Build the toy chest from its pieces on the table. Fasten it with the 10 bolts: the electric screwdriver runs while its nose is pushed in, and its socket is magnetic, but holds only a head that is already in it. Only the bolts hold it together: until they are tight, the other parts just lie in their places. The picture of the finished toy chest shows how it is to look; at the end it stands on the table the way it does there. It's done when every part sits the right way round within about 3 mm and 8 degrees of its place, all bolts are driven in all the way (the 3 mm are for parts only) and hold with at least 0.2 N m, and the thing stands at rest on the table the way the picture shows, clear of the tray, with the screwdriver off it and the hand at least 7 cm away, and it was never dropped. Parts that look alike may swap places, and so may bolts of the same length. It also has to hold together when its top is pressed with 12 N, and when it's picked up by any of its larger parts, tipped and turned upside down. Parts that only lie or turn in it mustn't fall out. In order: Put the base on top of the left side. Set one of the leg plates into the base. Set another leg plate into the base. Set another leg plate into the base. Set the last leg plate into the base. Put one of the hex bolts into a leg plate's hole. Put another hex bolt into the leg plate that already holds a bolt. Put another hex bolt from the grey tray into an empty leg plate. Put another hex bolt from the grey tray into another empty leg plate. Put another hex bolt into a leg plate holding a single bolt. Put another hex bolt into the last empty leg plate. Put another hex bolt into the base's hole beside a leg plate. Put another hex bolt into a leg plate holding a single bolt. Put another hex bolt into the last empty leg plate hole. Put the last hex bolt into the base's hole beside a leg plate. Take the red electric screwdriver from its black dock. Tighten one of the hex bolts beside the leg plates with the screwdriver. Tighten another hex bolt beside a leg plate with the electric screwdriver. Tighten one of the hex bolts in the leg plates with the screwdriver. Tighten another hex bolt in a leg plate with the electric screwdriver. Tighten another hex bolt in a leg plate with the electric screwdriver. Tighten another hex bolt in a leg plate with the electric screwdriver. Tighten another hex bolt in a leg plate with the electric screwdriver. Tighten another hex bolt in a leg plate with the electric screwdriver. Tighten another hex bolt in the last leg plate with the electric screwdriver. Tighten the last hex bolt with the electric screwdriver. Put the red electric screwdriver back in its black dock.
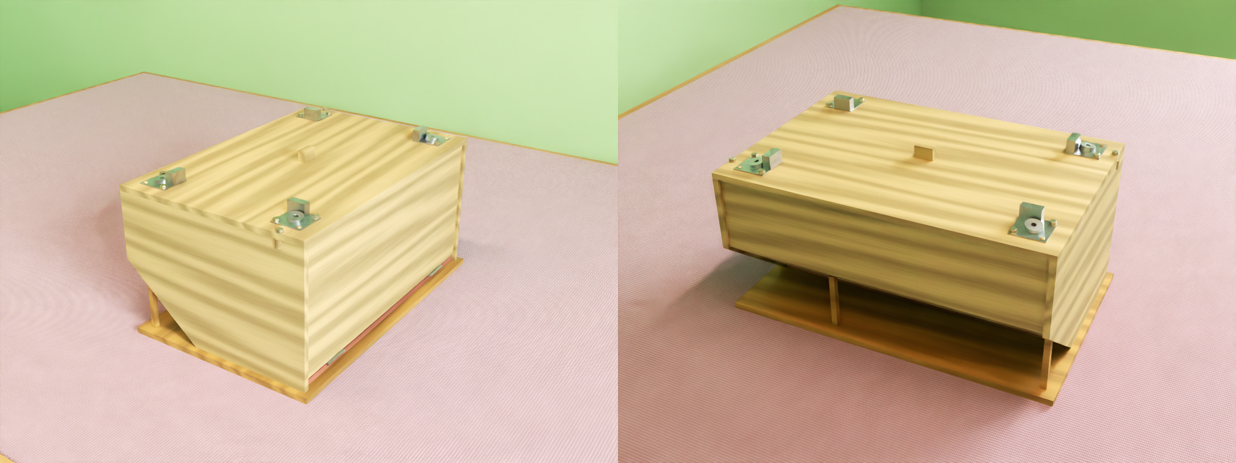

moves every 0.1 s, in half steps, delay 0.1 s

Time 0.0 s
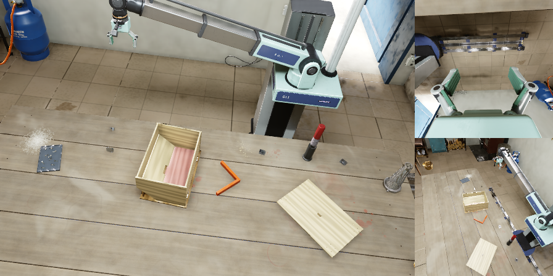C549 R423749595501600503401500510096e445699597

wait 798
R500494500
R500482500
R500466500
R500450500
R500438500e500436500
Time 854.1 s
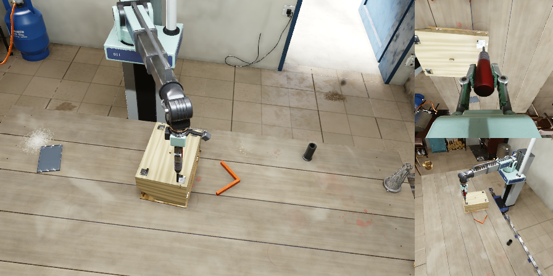C549 R494756447499600500492500400031e485702469

hold
hold
hold
hold
hold
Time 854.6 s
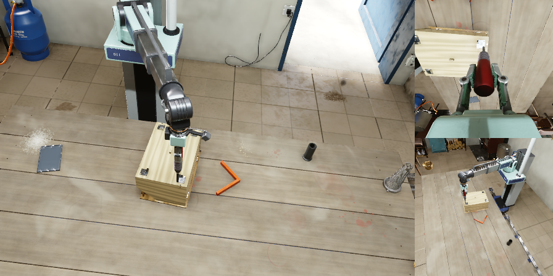C549 R494756447499600500492500400031e485702469

hold
hold
R500498500
R503478500
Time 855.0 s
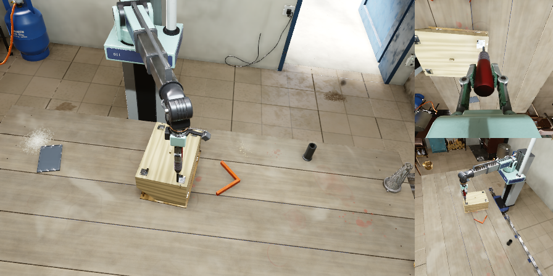C549 R494756447499600500492500400031e485702469

R513464508
R532456521502502499500
R542460531
R541480530
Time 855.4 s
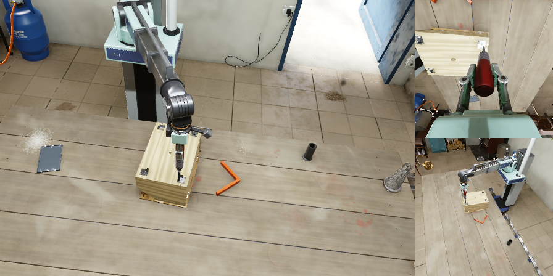C549 R497751449499600501491501400031e489697471

R528498519
R515506511
R506508505
R501508502
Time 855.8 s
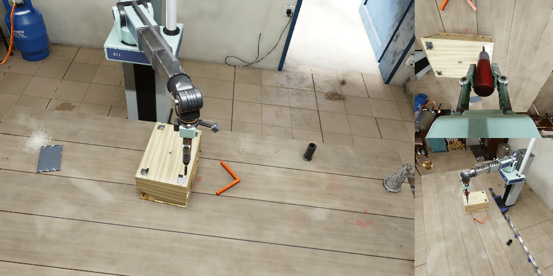C549 R502750452499600501491501400031e492697473

hold
hold
hold
hold
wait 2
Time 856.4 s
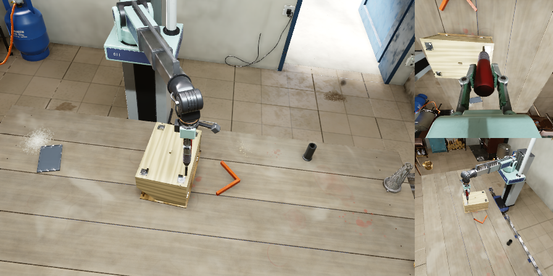C549 R502751452499600501491501400031e492698473

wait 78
R497500500
R496502498
R493506497
R495506496
R496506498
R498504501
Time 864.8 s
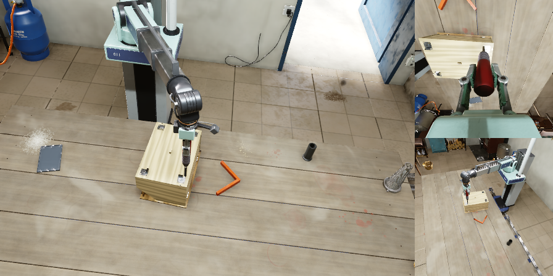C549 R501752451499600501491501400031e491699473

R500504503
hold
R500502500
R500504500
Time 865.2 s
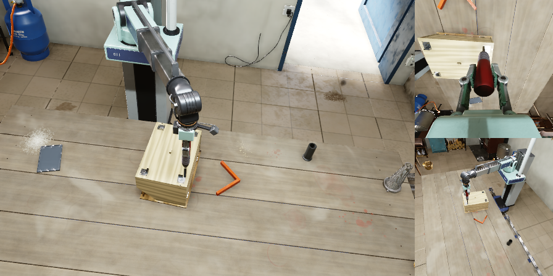C549 R501753452499600501491501400031e491699473

R500508500
R500514500
R502518499
R502516499
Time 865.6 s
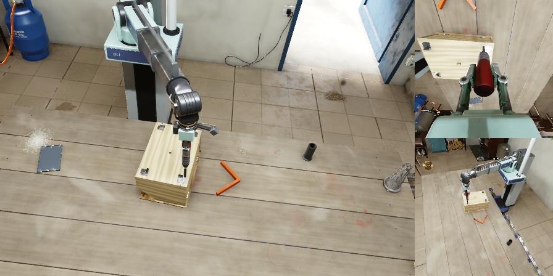C549 R501754452499600501491501400031e491700473

hold
hold
hold
hold
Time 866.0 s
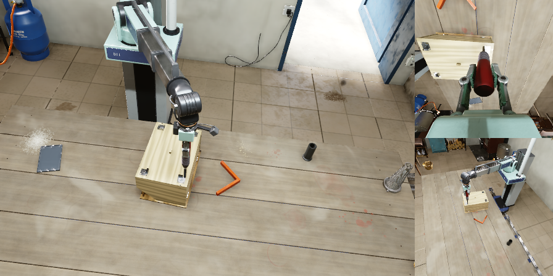C549 R501755451499600501491501400031e491701473

R500508500
R500510500
hold
hold
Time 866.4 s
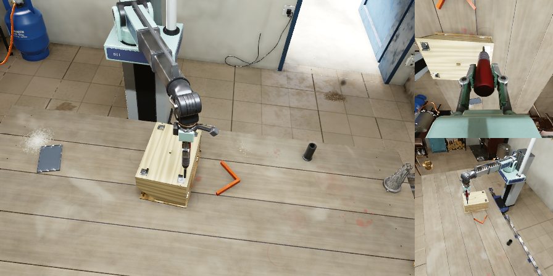C549 R501755452499600500491500400031e491701473

hold
hold
R500510500
hold
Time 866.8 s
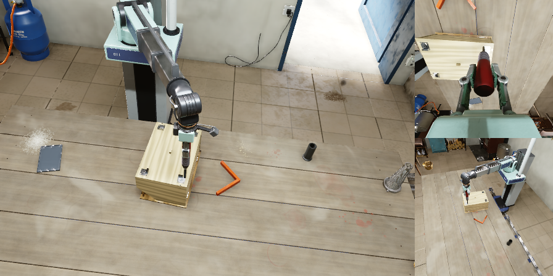C549 R501755452499600501491500400031e491701473

R500510500
hold
R502510499
hold
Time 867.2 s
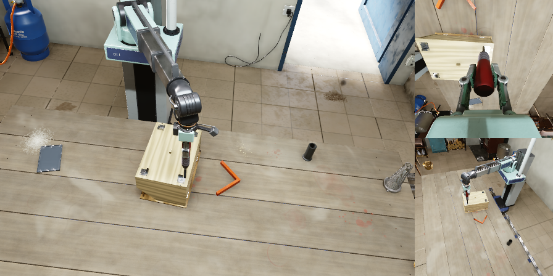C549 R501755452499600500491500400031e491702473

hold
R502510499
hold
hold
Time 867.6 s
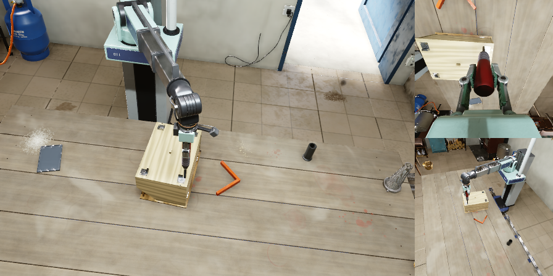C549 R501756451499600501491501400031e491702473

R502510499
hold
R502510499
hold
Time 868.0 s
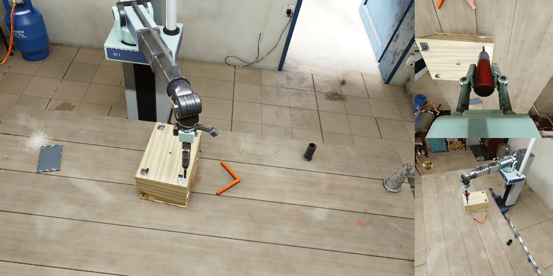C549 R501756451499600501491501400031e491702473

hold
R500510500
hold
R500510500
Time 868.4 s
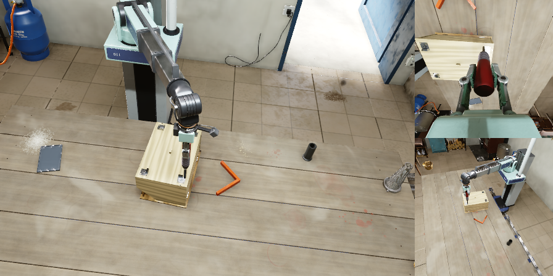C549 R501756452499600501491500400031e491702473

hold
R502510499
R502510499
hold
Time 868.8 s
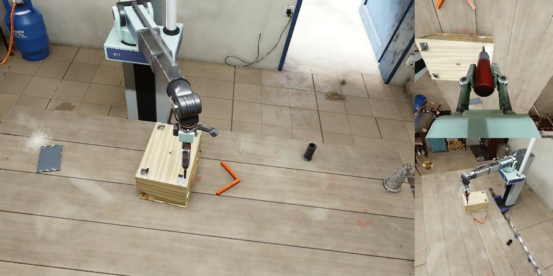C549 R501756452499600500491500400031e491702473

R502510499
hold
hold
hold
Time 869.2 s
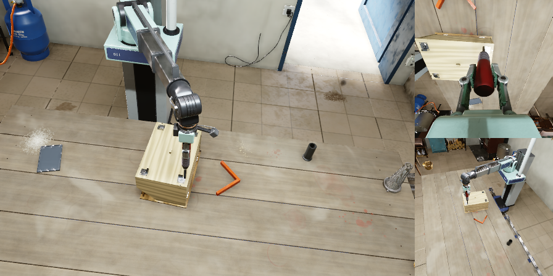C549 R501756451499600501491501400031e491702473

R500510500500500500500
hold
hold
hold
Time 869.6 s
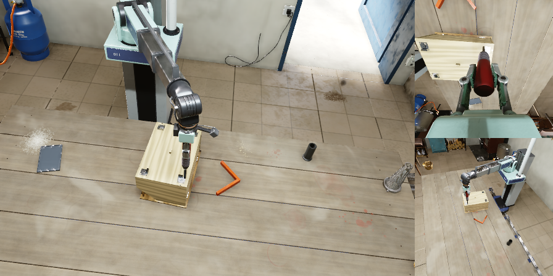C549 R501756452499600500491500400031e491702473

hold
hold
hold
hold
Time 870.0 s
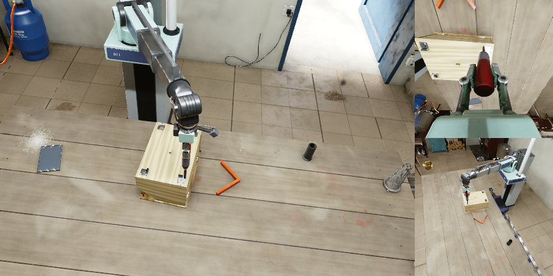C549 R501756452499600500491500400031e491702473

hold
hold
hold
hold
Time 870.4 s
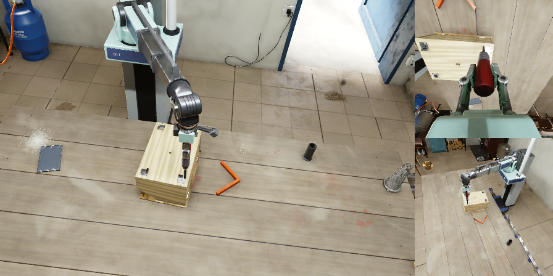C549 R501756452499600500491500400031e491702473

hold
hold
hold
hold
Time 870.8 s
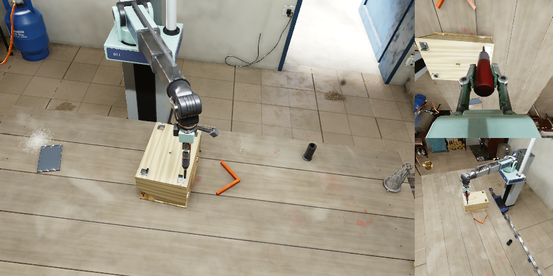C549 R501756452499600500491500400031e491702473

hold
hold
hold
hold
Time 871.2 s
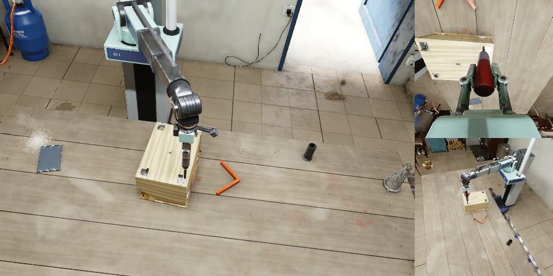C549 R501756452499600500491500400031e491702473

hold
hold
hold
hold
hold
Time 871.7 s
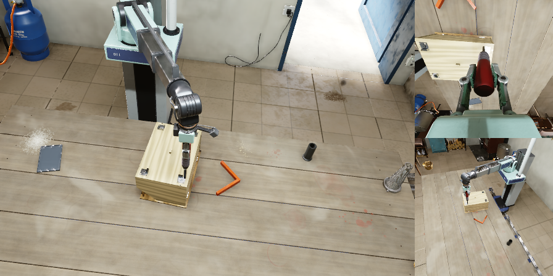C549 R501756452499600500491500400031e491702473

hold
hold
hold
hold
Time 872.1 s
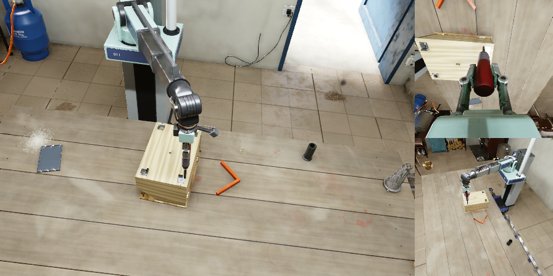C549 R501756452499600500491500400031e491702473

hold
hold
hold
hold
hold
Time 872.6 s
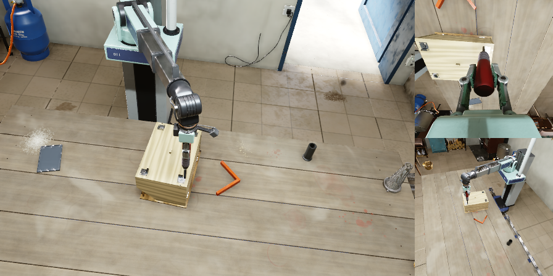C549 R501756452499600500491500400031e491702473

hold
hold
hold
hold
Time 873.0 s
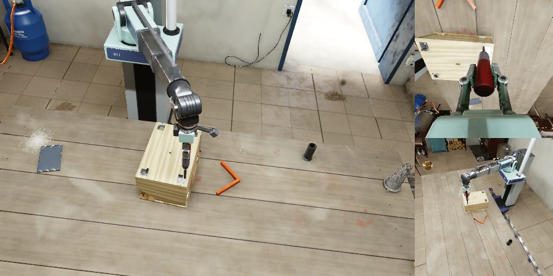C549 R501756452499600500491500400031e491702473

hold
hold
hold
hold
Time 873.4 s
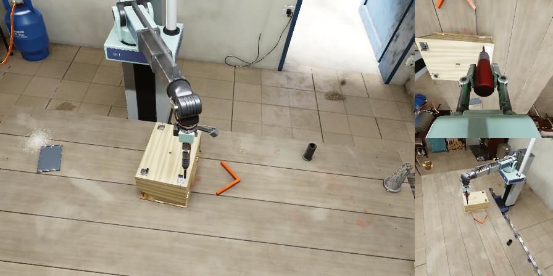C549 R501756452499600500491500400031e491702473

hold
hold
hold
hold
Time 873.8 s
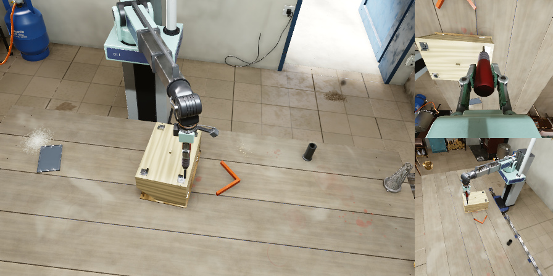C549 R501756452499600500491500400031e491702473

hold
hold
hold
hold
hold
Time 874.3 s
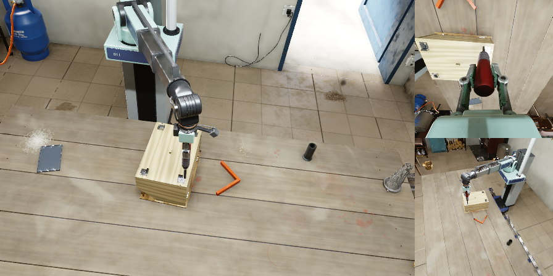C549 R501756452499600500491500400031e491702473

hold
hold
hold
hold
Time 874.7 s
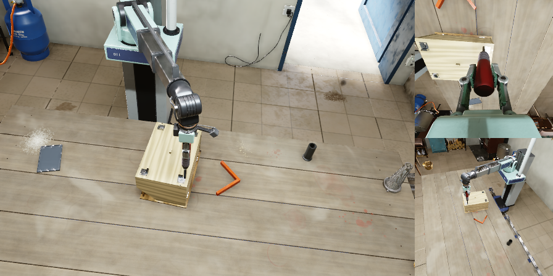C549 R501756452499600500491500400031e491702473

hold
hold
hold
hold
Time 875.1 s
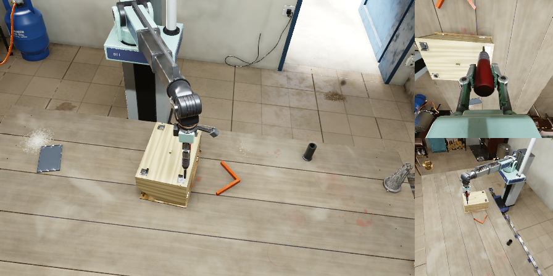C549 R501756452499600500491500400031e491702473

hold
hold
hold
hold
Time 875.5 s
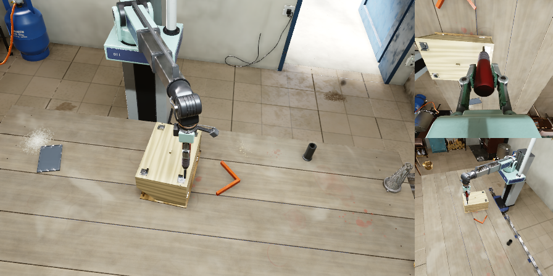C549 R501756452499600500491500400031e491702473

hold
R500496500
R500478503
R505460524
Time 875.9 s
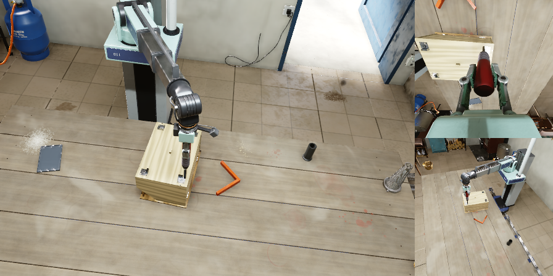C549 R501755452499600501491500400031e491701473

R511450553
R518446588
R522454607
R523468619
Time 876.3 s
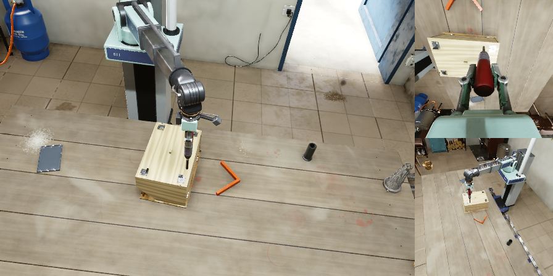C549 R504747463499600500491500400031e493694484

R522478624
R521488625
R521494625
R520500624
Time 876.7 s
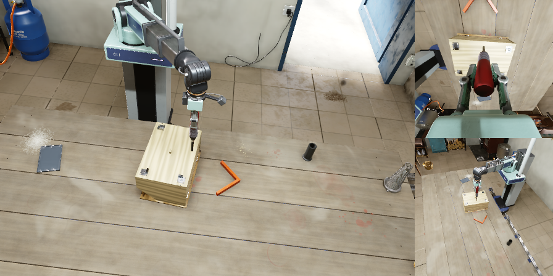C549 R507745481499600500491500400031e495692499

R520504621
R518510605
R516516587
R511520561
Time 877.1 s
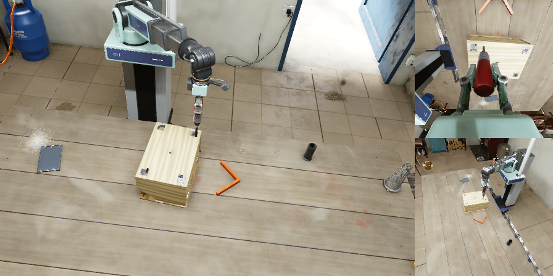C549 R511746501499600500491500400031e497694519

R508522539
R504520519
R501518509
R500512503
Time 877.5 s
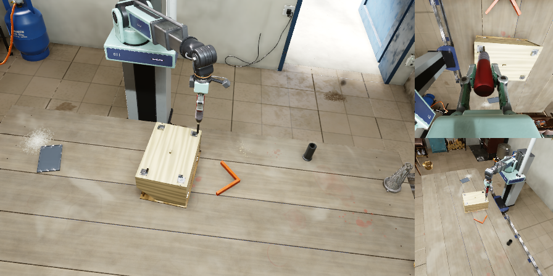C549 R512750508499600501491500400031e498698527

R500508500
hold
hold
hold
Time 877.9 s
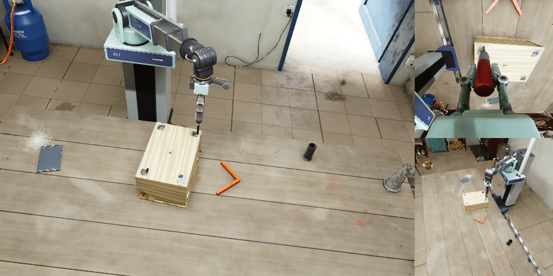C549 R512751508499600501491501400031e498699527

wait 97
R496502501
R494506502
R494508502
R497508502
R498506501
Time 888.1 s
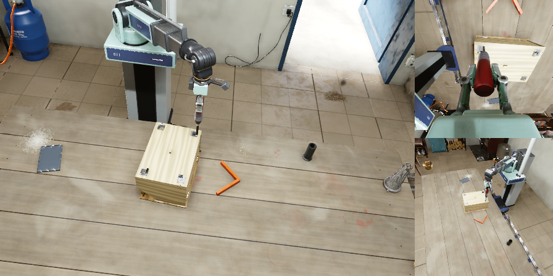C549 R511752508499600501491501400031e497700527

hold
R500502500
R500502500
R500504500
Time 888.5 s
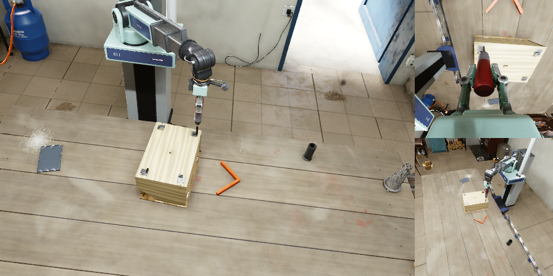C549 R511753508499600501491501400031e497701527

R500506500
R500510500
R500514500
R500514500
